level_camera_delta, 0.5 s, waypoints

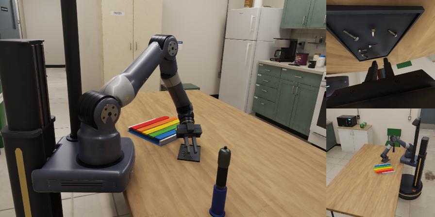R 144 488 952, 12 61 -78, 99 0 15, 20. Base. Camera 522, 1 30 95, 100 -4 0

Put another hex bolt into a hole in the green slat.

R499519500500504500492 B500500500
